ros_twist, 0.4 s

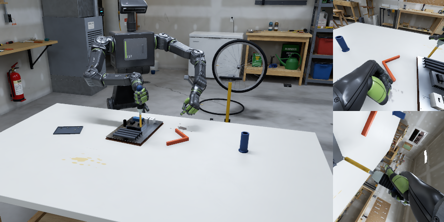R 709 -210 980, 61 -75 -26, 77 64 -5, 0, tips 65 96 78, 21 30 71, 5 29 61, -11 28 56, -27 37 70. L 638 96 857, -17 -61 -77, -98 15 10, 0, tips 21 -44 80, 17 -47 124, 6 -44 74, -10 -40 66, -22 -38 60. Base. Camera 2032 -613 1476, -85 37 -36, 40 92 0

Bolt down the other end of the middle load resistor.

right_twist: {linear: {x: -0.003, y: -0.001, z: -0.072}, angular: {x: -0.01, y: 0.00, z: -0.01}}
right_gripper: {position: 0.000}
right_thumb: {thumb_x: 0.000, thumb_y: 0.000, thumb_z: 0.000}
right_index: {index_x: 0.000, index_y: 0.000, index_z: 0.000}
right_middle: {middle_x: 0.000, middle_y: 0.000, middle_z: 0.000}
right_ring: {ring_x: 0.000, ring_y: 0.000, ring_z: 0.000}
right_little: {little_x: 0.000, little_y: 0.000, little_z: 0.000}
left_twist: {linear: {x: 0.000, y: 0.000, z: 0.000}, angular: {x: 0.00, y: 0.00, z: 0.00}}
left_gripper: {position: 0.000}
left_thumb: {thumb_x: 0.000, thumb_y: 0.000, thumb_z: 0.000}
left_index: {index_x: 0.000, index_y: 0.000, index_z: 0.000}
left_middle: {middle_x: 0.000, middle_y: 0.000, middle_z: 0.000}
left_ring: {ring_x: 0.000, ring_y: 0.000, ring_z: 0.000}
left_little: {little_x: 0.000, little_y: 0.000, little_z: 0.000}
cmd_vel: {linear: {x: 0.000, y: 0.000}, angular: {z: 0.000}}
